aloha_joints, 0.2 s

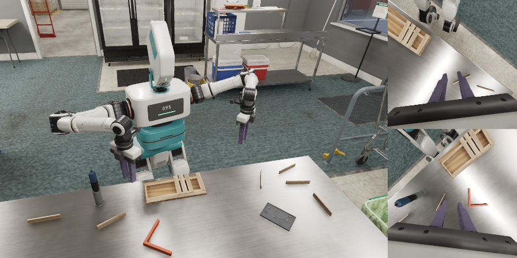R joints 121 58 -102 102 -71 101 -73, 431 -299 262, 0 0 -100, 89 46 0, 32. L joints 131 56 -115 103 -67 95 -108, 430 300 263, 1 0 -100, -49 87 0, 32. Torso joints 305. Base. Camera 1246 -464 1035, -72 42 -55, 48 87 3
[2.294, 0.978, -2.015, 1.794, -1.163, 1.657, -1.888, 0.25, 2.117, 1.008, -1.786, 1.784, -1.233, 1.756, -1.276, 0.25, 0.305, 0.000, 0.000, 0.000]

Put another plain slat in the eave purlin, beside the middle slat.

[2.294, 0.976, -2.015, 1.795, -1.163, 1.656, -1.887, 0.25, 2.117, 1.008, -1.786, 1.784, -1.233, 1.756, -1.277, 0.25, 0.305, 0.000, 0.000, -0.002]
